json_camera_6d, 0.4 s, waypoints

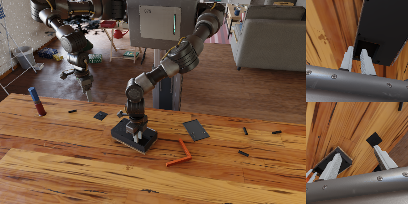R -337 -35 1111, 1 78 62, -52 -52 67, 76. L -74 178 1065, 0 79 62, 54 -52 66, 19. Base. Camera 892, -2 -78 -62
{"right": {"position": [-0.337, -0.035, 1.111], "rotation": [-0.853, 0.333, -0.401, -0.521, -0.524, 0.674], "gripper": 0.076}, "left": {"position": [-0.074, 0.178, 1.065], "rotation": [-0.840, -0.336, 0.426, 0.543, -0.520, 0.660], "gripper": 0.019}, "base": [0.000, 0.000, 0.000]}

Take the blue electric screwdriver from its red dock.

{"right": {"position": [-0.429, -0.058, 1.134], "rotation": [-0.995, -0.045, 0.086, 0.095, -0.619, 0.780], "gripper": 0.067}, "left": {"position": [0.012, 0.148, 1.047], "rotation": [-0.840, -0.336, 0.425, 0.542, -0.522, 0.658], "gripper": 0.019}, "base": [0.000, 0.000, 0.000]}
